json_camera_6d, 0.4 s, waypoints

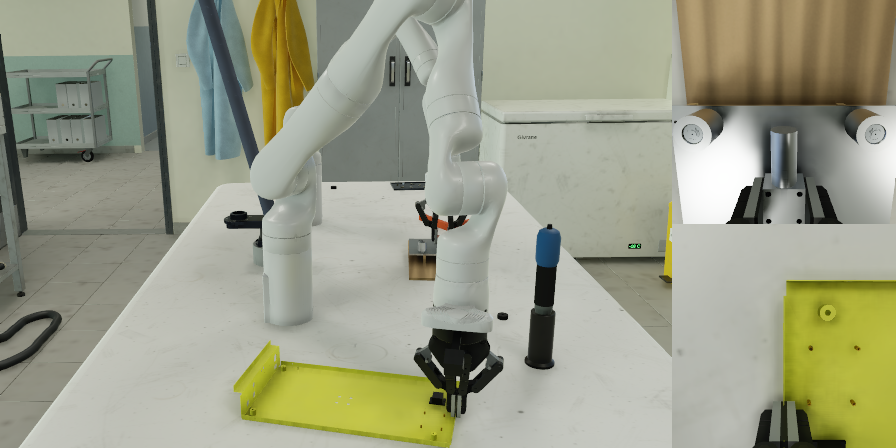R 173 250 992, 1 96 28, -97 -6 25, 0. L 251 22 1641, 2 96 28, -100 -1 9, 24. Camera 1303, -1 -96 -28
{"right": {"position": [0.173, 0.250, 0.992], "rotation": [-0.252, 0.272, -0.929, -0.968, -0.060, 0.245], "gripper": 0.000}, "left": {"position": [0.251, 0.022, 1.641], "rotation": [-0.090, 0.278, -0.956, -0.996, -0.010, 0.091], "gripper": 0.024}}

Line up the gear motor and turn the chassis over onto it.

{"right": {"position": [0.173, 0.251, 0.992], "rotation": [-0.256, 0.273, -0.927, -0.967, -0.062, 0.249], "gripper": 0.000}, "left": {"position": [0.251, 0.021, 1.641], "rotation": [-0.091, 0.278, -0.956, -0.996, -0.010, 0.092], "gripper": 0.050}}
